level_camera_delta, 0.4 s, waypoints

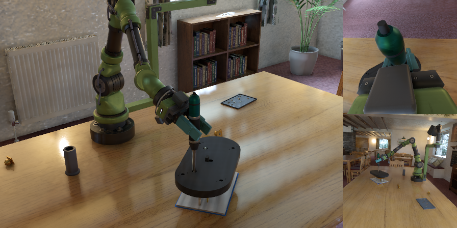R 69 486 948, 68 47 -56, -64 0 -77, 35. Camera 718, -1 42 91, 100 2 0

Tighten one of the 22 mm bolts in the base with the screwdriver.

R500506500500500500466
